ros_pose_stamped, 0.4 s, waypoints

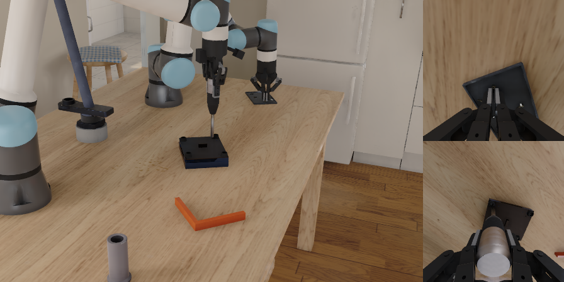R 390 75 200, -1 -1 -100, 71 -71 0, 37. L 428 590 29, 2 8 -100, -99 -14 -3, 2. Camera 890 -1310 658, -31 86 -39, 94 35 2
right_pose: {position: {x: 0.3900, y: 0.0746, z: 0.1999}, orientation: {x: 0.924, y: 0.383, z: -0.005, w: 0.004}}
right_gripper: {position: 0.0373}
left_pose: {position: {x: 0.4280, y: 0.5900, z: 0.0294}, orientation: {x: -0.755, y: 0.655, z: 0.019, w: 0.036}}
left_gripper: {position: 0.0020}

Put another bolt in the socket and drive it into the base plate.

right_pose: {position: {x: 0.3899, y: 0.0743, z: 0.1904}, orientation: {x: 0.924, y: 0.383, z: -0.005, w: 0.004}}
right_gripper: {position: 0.0276}
left_pose: {position: {x: 0.4280, y: 0.5901, z: 0.0290}, orientation: {x: -0.755, y: 0.655, z: 0.019, w: 0.036}}
left_gripper: {position: 0.0000}
